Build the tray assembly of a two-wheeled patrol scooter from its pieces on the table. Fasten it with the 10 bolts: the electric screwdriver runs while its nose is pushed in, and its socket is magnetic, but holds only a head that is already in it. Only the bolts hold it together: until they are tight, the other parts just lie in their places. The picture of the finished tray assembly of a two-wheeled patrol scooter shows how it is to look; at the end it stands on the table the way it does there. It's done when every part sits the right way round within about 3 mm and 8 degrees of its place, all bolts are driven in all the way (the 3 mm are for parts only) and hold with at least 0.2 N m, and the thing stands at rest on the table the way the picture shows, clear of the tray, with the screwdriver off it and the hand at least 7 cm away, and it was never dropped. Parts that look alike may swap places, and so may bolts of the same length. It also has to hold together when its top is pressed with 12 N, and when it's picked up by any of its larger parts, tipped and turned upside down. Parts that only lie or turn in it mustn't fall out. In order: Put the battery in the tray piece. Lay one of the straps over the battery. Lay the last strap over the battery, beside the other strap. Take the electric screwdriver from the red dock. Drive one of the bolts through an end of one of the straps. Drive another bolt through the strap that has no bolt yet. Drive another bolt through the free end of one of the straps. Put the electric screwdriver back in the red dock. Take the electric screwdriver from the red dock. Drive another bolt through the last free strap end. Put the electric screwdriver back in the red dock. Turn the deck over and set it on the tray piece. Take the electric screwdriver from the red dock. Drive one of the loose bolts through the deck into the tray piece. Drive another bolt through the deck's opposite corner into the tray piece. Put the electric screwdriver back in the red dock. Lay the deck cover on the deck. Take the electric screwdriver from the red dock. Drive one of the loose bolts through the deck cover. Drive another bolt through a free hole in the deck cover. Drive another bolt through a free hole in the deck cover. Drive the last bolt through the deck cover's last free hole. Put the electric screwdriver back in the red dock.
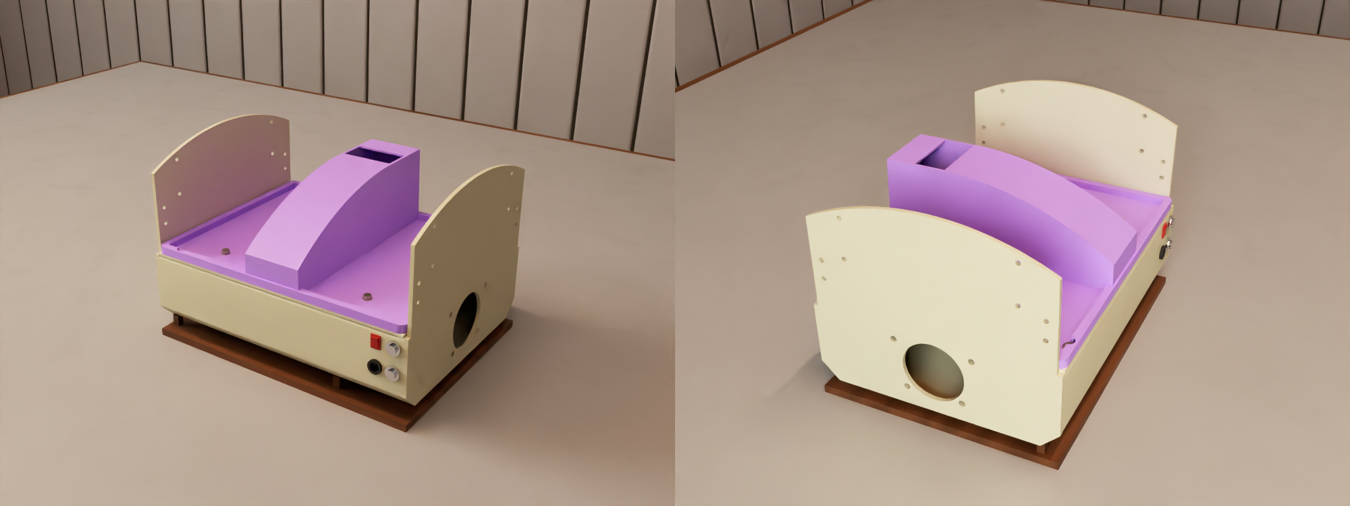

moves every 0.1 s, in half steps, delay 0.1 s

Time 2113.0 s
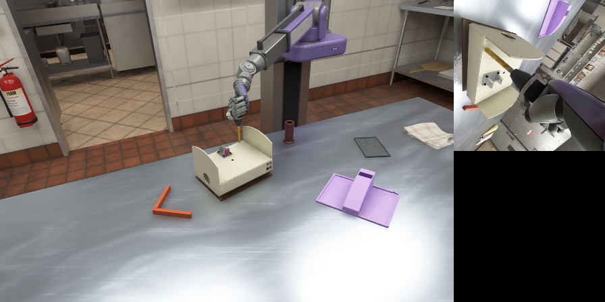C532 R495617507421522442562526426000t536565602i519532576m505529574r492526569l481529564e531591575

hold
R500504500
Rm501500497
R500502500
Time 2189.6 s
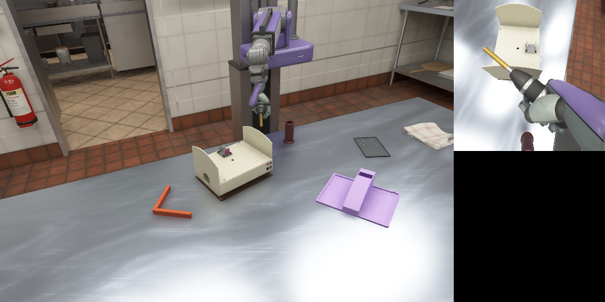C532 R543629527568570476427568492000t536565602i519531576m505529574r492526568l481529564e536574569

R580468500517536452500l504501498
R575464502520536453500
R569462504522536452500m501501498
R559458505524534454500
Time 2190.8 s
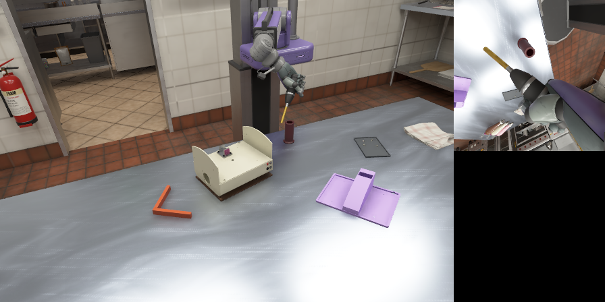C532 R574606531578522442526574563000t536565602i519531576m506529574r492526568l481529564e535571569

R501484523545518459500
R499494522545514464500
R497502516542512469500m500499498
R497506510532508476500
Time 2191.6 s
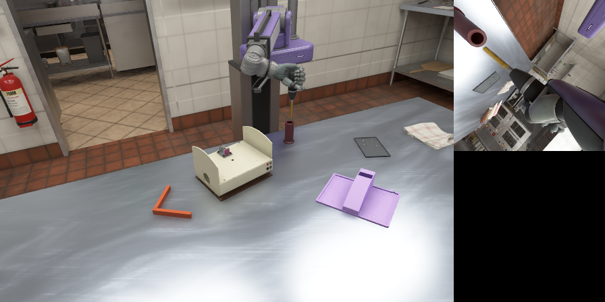C532 R574606536576520438557525578000t536565602i519531576m505529574r492526568l481529564e528581569

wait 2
Rm501500497
R500498500501500502500
Rl504501499
Ri501499477
R499498503
Rl501500499
Rm500500498
Rl501500500
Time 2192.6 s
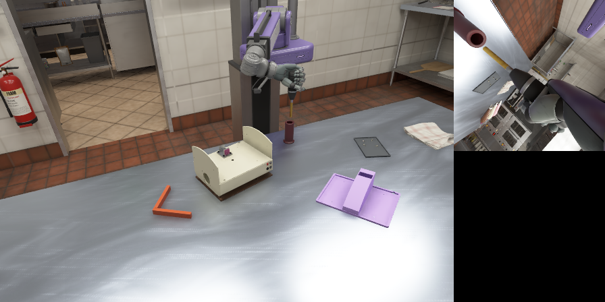C532 R574606536576520438557525578000t536565602i519531576m506529574r491526568l481529565e528581569

hold
hold
Rl502500499
Rm499500498
Rl503501499
hold
Rr500503485
Ri500499477
hold
hold
Rm501500498
Rl503500498
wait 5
Rl504501499
hold
hold
Rl503501498
hold
R498500501
R498504501t497508496m499500498l503501499
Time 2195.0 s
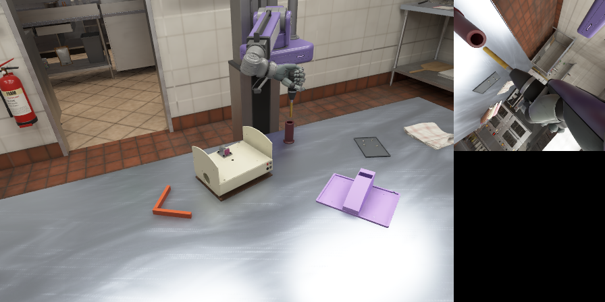C532 R573606536576520438557525578000t536565602i519531576m506529574r492526568l481529564e528581569

R497514503
R495524504
R493536504t497508495
R493548504
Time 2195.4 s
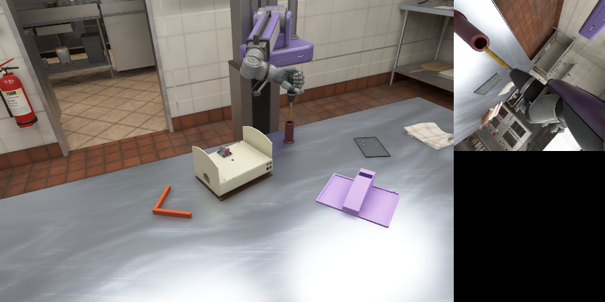C532 R573611536576520438557525578000t536565603i519531576m505529574r492526568l481529564e527585569

R497556503
R498562501m501500498
R500560500
R498552501
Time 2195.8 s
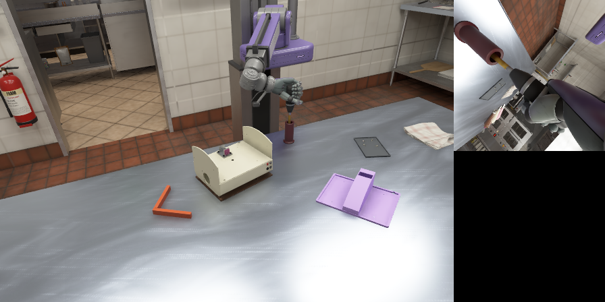C532 R572623536576519438557525578000t536565602i519531576m506529574r492526568l481529564e527595569

R501542502
R499530503
R501516502
R499506503t498508494l503502499
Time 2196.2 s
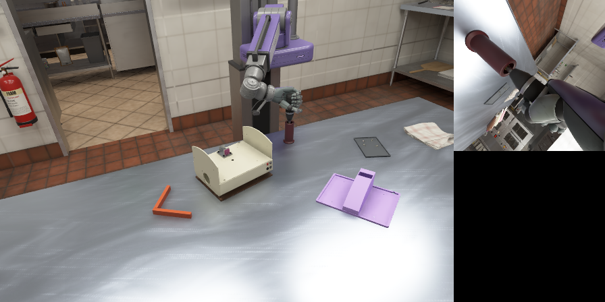C532 R572630537576519438557525578000t536565602i519531576m506529574r492526568l481529564e527601568

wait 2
R500498500r499502485
hold
Rl503501499
Rt498507496
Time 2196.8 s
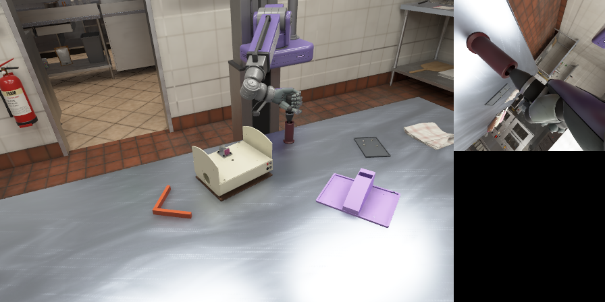C532 R572630537576520438557525578000t536566601i519531576m505529574r491526568l481529565e527601568

hold
Rm499500497
hold
R498500501t497507496l504500499
R498504501
R500506500
R501506502m501500498
R501506502
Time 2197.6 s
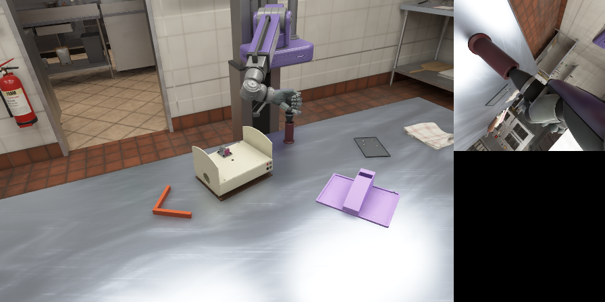C532 R572632537576520438557525578000t536565602i519531576m505529574r491526568l481529565e527602568

R498508501
R498508501l503501498
R498508501
R499508503r500502485
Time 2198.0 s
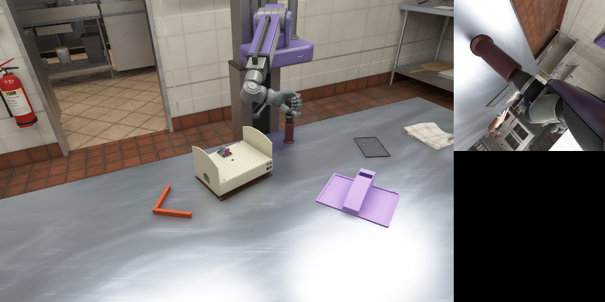C532 R572634537576520438557525578000t536565602i519531576m506529574r491526568l481529564e527604568

R498508501
R498496501
Rt498507496
hold
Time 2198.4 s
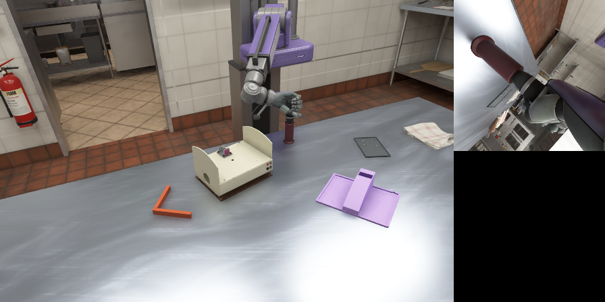C532 R572634536576520438557525578000t536565602i519531576m506529574r492526568l481529564e527604568

hold
Rr500503485
Rl503501499
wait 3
Rt498500500i500500499m499500500r499500500l501500500
Rt499496504i500501507m500500503r500500501
Rt497481513i502512529m500508520r499501511l500500502
Rt487453521i503537542m500527539r498513533l499505519
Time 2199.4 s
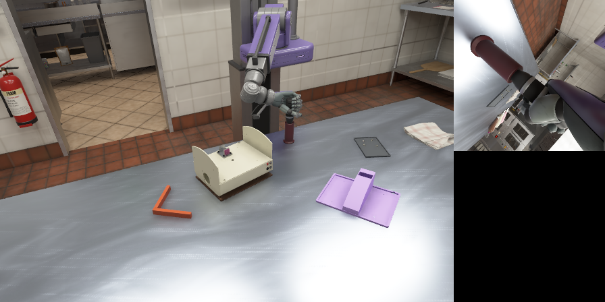C532 R572634537576520438557525578000t537561605i519532582m505529577r491526572l480528565e527604568

Rt483442516i505561534m499555543r496551549l493532539
Rt483448506i502554514m499559528r497575536l491563533
Rt489467498i498533500m499550509r498564514l492561515
Ri498516496m499527500r499529499l497539497
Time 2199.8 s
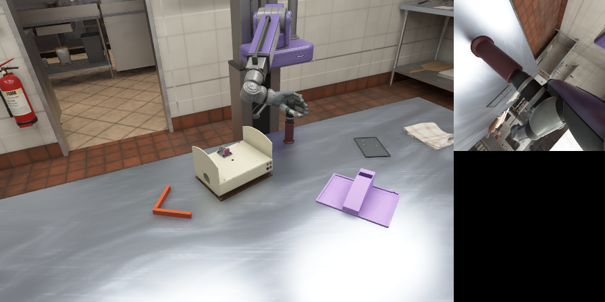C532 R572634537576520438557525578074t519500624i523592622m505586624r488585623l472572607e527604568

Rr500509498l501515495
Rr500505499l501508496
Rl501506497
Rl500504498
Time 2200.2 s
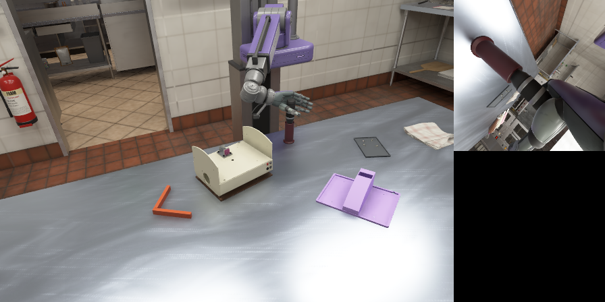C532 R572634537576520439557525579093t515490622i521603619m504605623r487605620l472599600e527604568

hold
hold
Rr500501500
Rr500499500
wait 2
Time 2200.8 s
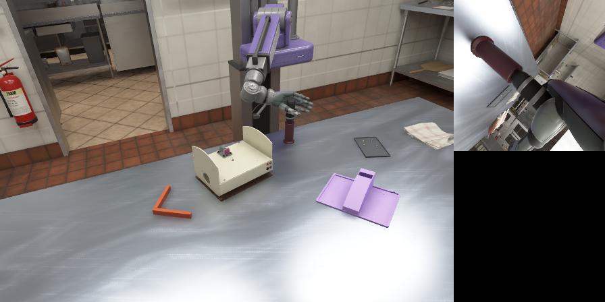C532 R572634537576520439557525578093t515490622i521603619m504605623r487605620l472602598e527604568

hold
Rr500501500
hold
hold
hold
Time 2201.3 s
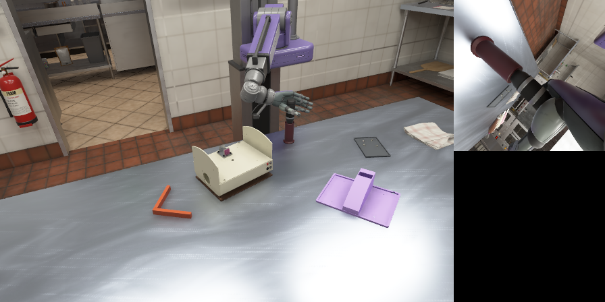C532 R572634537576520439557525578093t515490622i521603619m504605623r487606619l472602598e527604568

hold
Rr500501500
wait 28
R497496503
R493494504
R490490508
R487486511
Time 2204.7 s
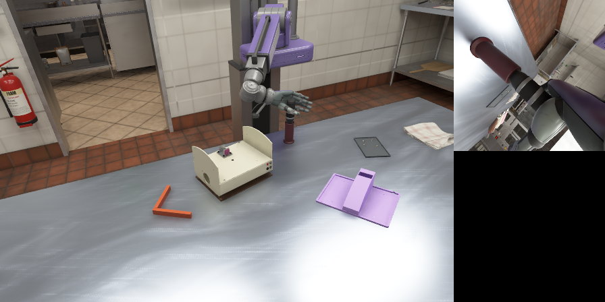C532 R571633537576520439557525579093t515490622i521603619m504605623r487607619l472602598e526603569

R484482514
R482480515
R483478512
R487476511
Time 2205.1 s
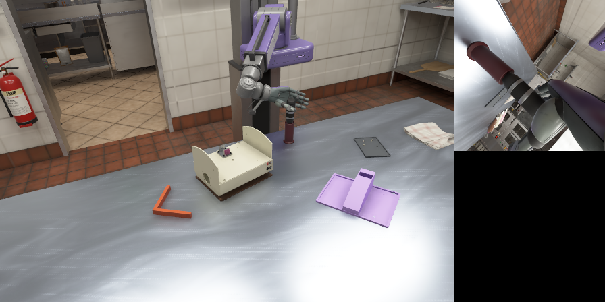C532 R568629540576521438557525578093t515490622i521603619m504605623r487607619l472602598e523600571

R490474508
R492474507
R494472506
R494472506
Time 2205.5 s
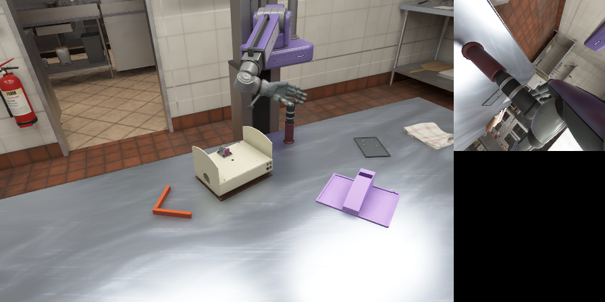C532 R566624541576521439557525579093t515490622i521603619m504605623r487607619l472602598e522595573

R494470506
R494470506
R494470506
R491472505
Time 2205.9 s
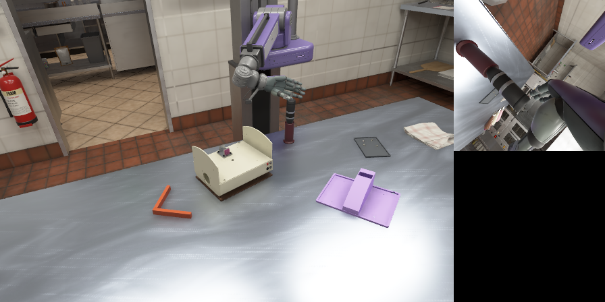C532 R565618543576521439557525579093t515490622i521603619m504605623r487607619l472602598e521591574

R491472505
R493472504
R496472501494498500500
R498472494486496503500
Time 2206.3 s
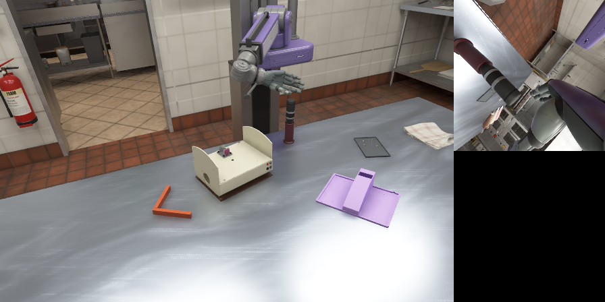C532 R563612543576520439556526578093t515490622i521603619m504605623r487607619l472602598e520586575

R503474484475494508500
R508474474464490512500
R516476465451486517500
R518478460444484517500
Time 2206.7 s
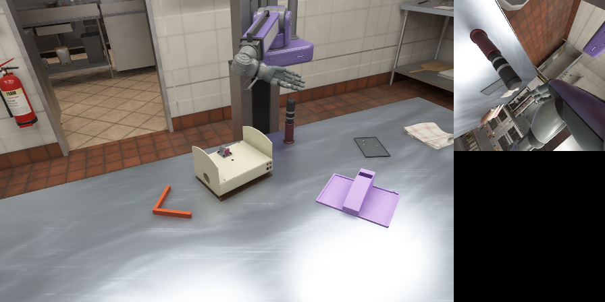C532 R565607539579512440548549573093t515490622i521603619m504605623r487607619l472602598e522580572

R519482456441482518500
R518488454441482520500
R519496451442480522500
R519506451444476521500
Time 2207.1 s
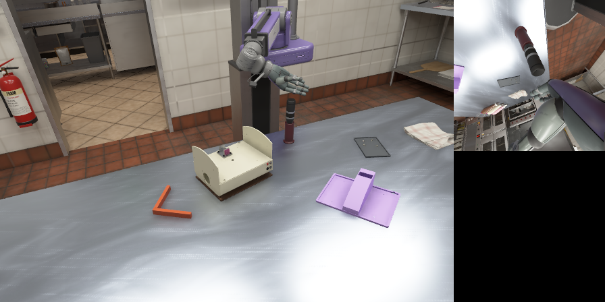C532 R569604529586501449529580552093t515490622i521603619m504605623r487607619l472602598e527576567

R521518449446474521500
R520526447448474520500
R520528447448472522500
R521528449449472524500
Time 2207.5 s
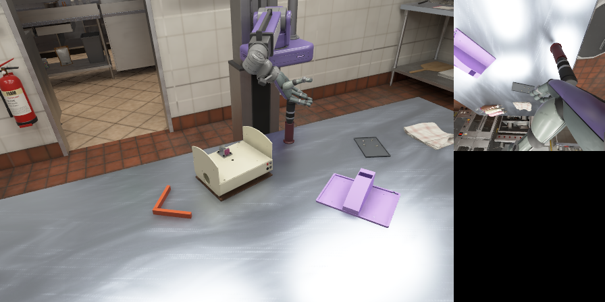C532 R573608519595499468509597522093t515490622i521603619m504605623r487607619l472602598e531578557

R521528451449470524500
R519528449449470524500
R519524449449468524500
R519524451450468526500
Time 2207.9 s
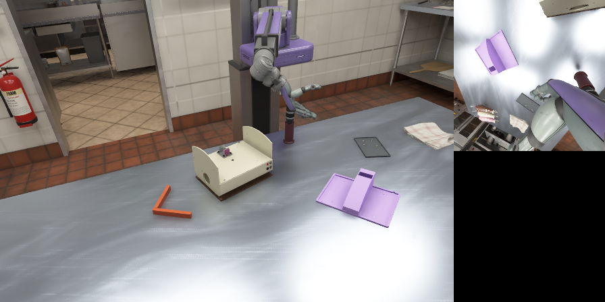C532 R578614509599507488491599486093t515490622i521603619m504605623r487607619l472602598e535581548

R522524452451466525500
R522522452452466527500
R522522452454464526500
R522522452454464526500
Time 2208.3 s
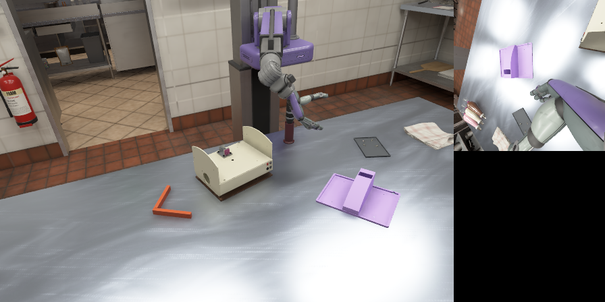C532 R582619500597525508482586452093t515490622i521603619m504605623r487607619l472602598e541582538

R522522452454464526500
R523520454455464528500
R523520456457464527500
R523520456457462529500
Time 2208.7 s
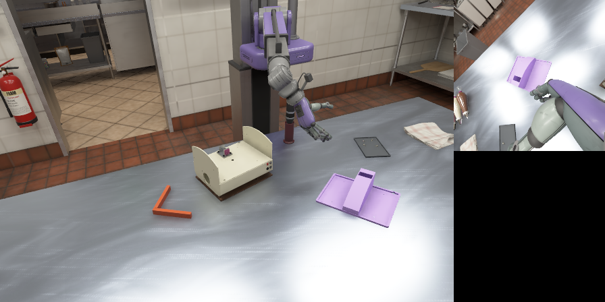C532 R586625491585547521485563424093t515490622i521603619m504605623r487607619l472602598e548583529

R523520456459462529500
R524520458459460529500
R524520458459460529500
R524520460460460531500
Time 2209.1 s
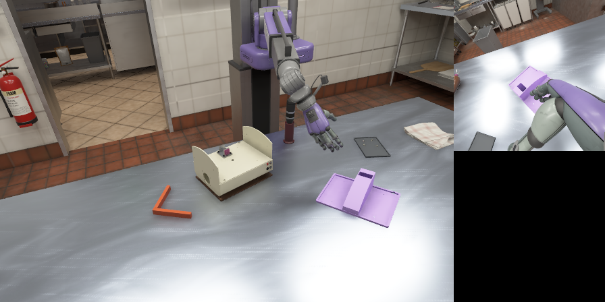C532 R590630483566570526499536407093t515490622i521603619m504605623r487607619l472602598e555584521

R524520460460460531500
R525520462462458532500
R525520462462458532500
R525522462463458534500
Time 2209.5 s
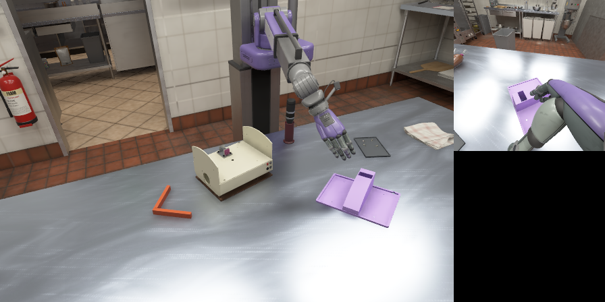C532 R595635474541589521521513403093t515490622i521603619m504605623r487607619l472602598e563586515

R525522462465458533500
R525522462465458533500
R525524462465458533500
R523524463465458535500
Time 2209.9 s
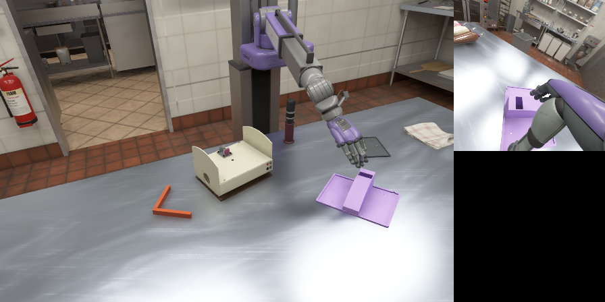C532 R599641466514599507548499412093t515490622i521603619m504605623r487607619l472602598e572589509

R523524463468458536500
R524522464470458536500
R521520468471460533500
R518518473474466528500
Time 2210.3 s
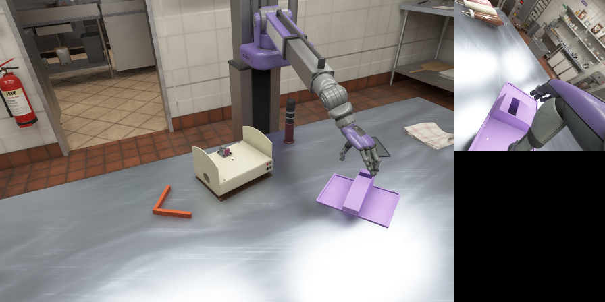C532 R603646457490599486572497431093t515490622i521603619m504605623r487607619l472602598e581592505

R513514481480474522500
R509508489486484515500
R504502494494492506500
hold
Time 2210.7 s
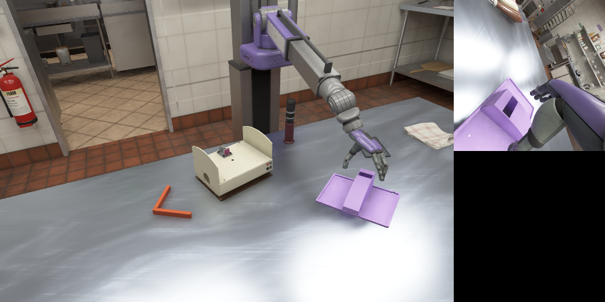C532 R604648454482595474581500441093t515490622i521603619m504605623r487607619l472602598e585595504

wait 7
Rr500501500
hold
Ri501501500m501501500r500485503l500495503
Ri502501500m502501500r501453498l502473507
Rm502500500r502437478l506446497
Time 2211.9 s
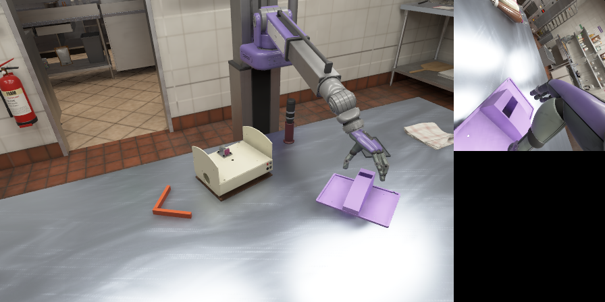C532 R604648454482595475581500441093t515490622i522603619m504605623r487598622l472598600e584595504

Rr503446461l509442476
Ri501500500m501500500l507461469
Rr502489478l505484475
Rl502496491
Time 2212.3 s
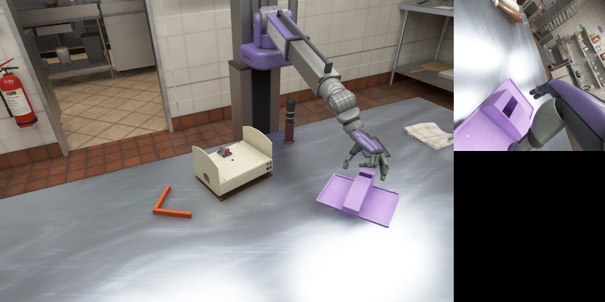C532 R604648454482595475581500441093t515490622i524604619m506605623r490535586l480536580e584595504

Rr501497494l501499498
Rr500499497l501499498
hold
Rl501499498
Rl501500498
hold
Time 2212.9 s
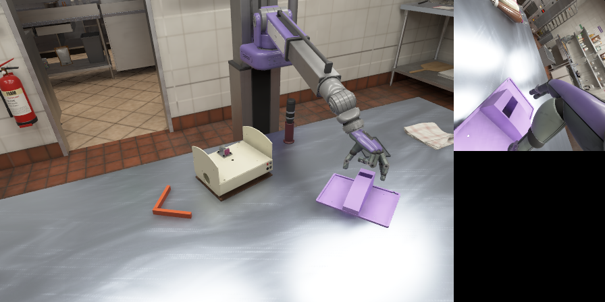C532 R604648454482595475581500441093t515490622i524604619m506605623r491532579l481532570e584595504

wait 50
R498500501t500503500i500498500m500498500
R497508499t500506500i500495501m500495500
R498520494t500509500i500493502m500491500
R496536489t500506500i500492503m500495500
R494546483498502501500t500505500i500494502m500495500
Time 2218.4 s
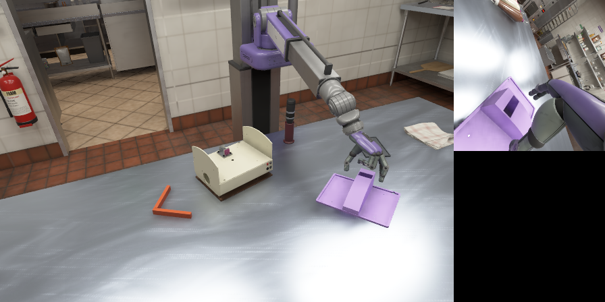C532 R604651453482595475581500441086t516497622i524598621m506599623r491532579l481532570e584599502

R493546485t499501500i500496501m500499500
R492538490t500507501i500495501m500497500r500499498l501500499
R494526494t500515500i499492501m500493500r500499496l502499496
R495518497t500501500i500501500m500497500r500500499l501500501
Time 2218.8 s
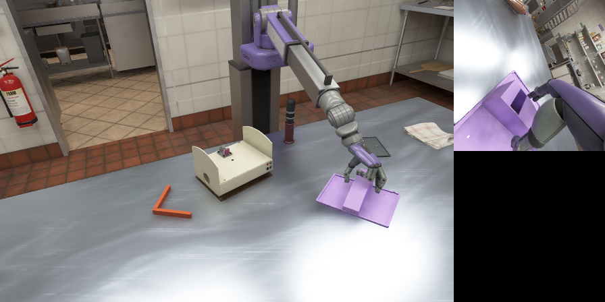C532 R603660450481595474580500440076t515503622i524591623m506595623r491531578l482532570e584606500

R497508499r500500501
Rl500501502
Rl500501501
hold
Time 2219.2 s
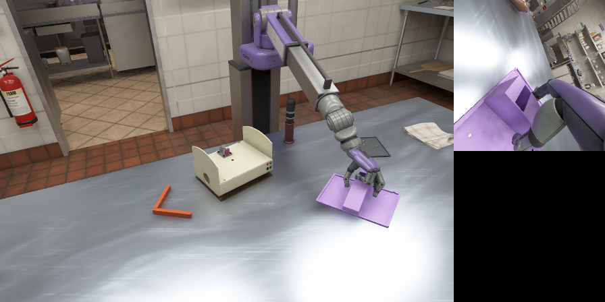C532 R603662449481595474580500440076t515502622i524593622m506593623r491531579l482533570e583607499

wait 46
Rt500503500i500497501m500497500
Rt500505500i500495501m500495500
Rt500505500i500495501m500495500
Rt500504500i500496500m500495500
Rm500495500
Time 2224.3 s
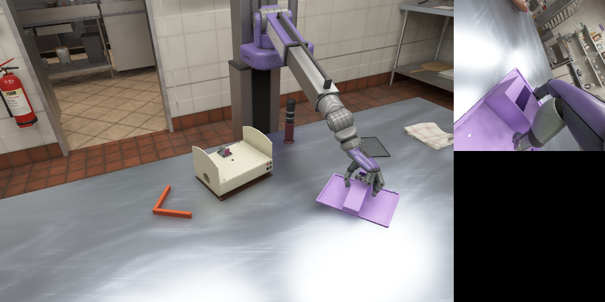C532 R603662449481595474580500440067t515506622i524588623m506588623r491531579l482533570e583607499

Rt500502500i500497500m500495500
Rt500502500i500495500m500495500
Rt500503500i500494500m500495500
Rt500504500m500495500
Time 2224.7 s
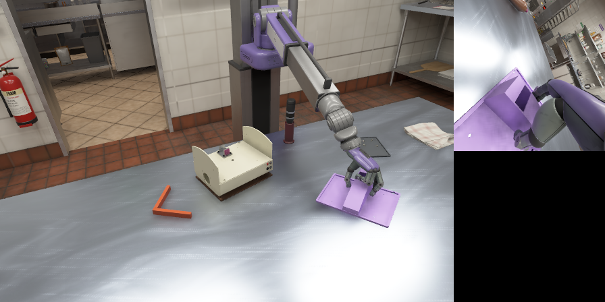C532 R603662449481595474580500440058t515509622i524583623m506582623r491531579l482533570e583607499

Rt500504500i500495500m500495500
Rt500504500i500495500m500495500
Rt500503500i500495500m500495500
Rt500504500i500495500m500495500
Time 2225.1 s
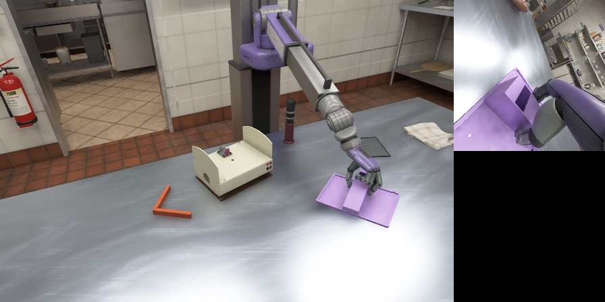C532 R603662449481595474580500440048t515514622i524577623m506576623r491531579l482533570e584607499

Rt500504500i500495500m500500499
Rt500499500i500495500m500501500
Rt500506499i500497500m500496499r500500499
Rt501516497i499493499m500490498r500499496l501499497
Rt502524494i499490498m500486497l501499496
Ri499490498r500499496l502499496
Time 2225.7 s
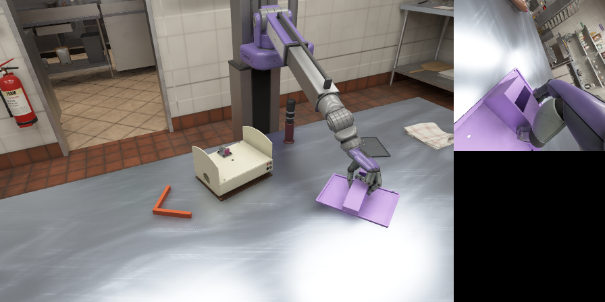C532 R603662449481595474580500440039t515518622i524571623m506573623r491530575l482532568e583607499

Rt502523494i499488498m499486496r500499496l501499496
Ri499489498r500499496l501499496
Rm499486496r500499496l501499496
Rr500499496l501500496
Rr500499496l501500496
Rr500499496
Rr500500496l500500497
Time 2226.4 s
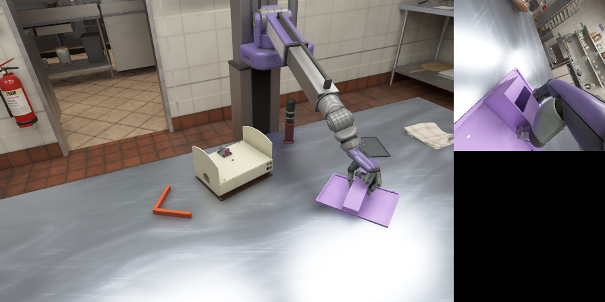C532 R603662449481595474580500441039t515518622i524570623m506572623r492528567l484531558e584607499

Rr500500496
hold
Rr500500497
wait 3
R499496503
R499492503t501523494
R498486501
R498480501
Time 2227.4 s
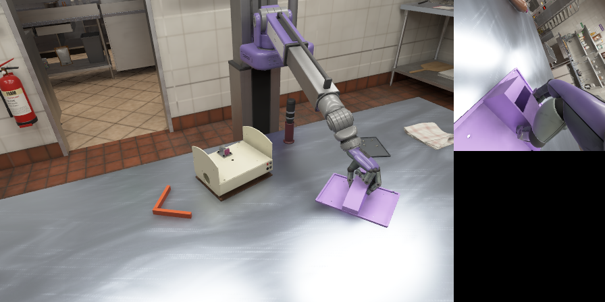C532 R603661449481595474580500441039t515518622i524570623m506572623r492528564l484531557e583606499

R499474503
R499472503
R499472503
R496472501500498500500
